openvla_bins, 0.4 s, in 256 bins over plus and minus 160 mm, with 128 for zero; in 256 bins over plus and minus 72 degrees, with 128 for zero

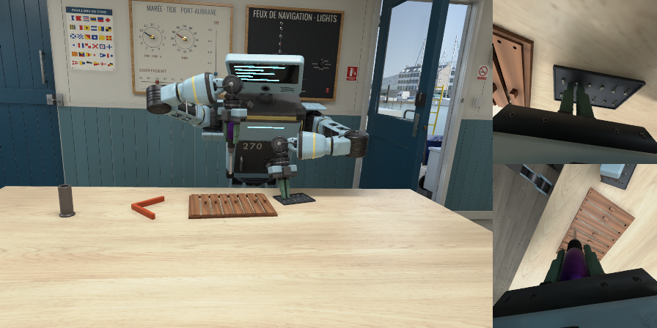R -59 -95 1219, -4 97 23, 78 18 -60, 34. L 159 128 1282, 10 99 -12, 94 -5 35, 7. Base. Camera 1194, 4 -97 -23

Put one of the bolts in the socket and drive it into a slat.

128 128 128 128 128 128 0 128 128 128 128 128 128 0 128 128 128
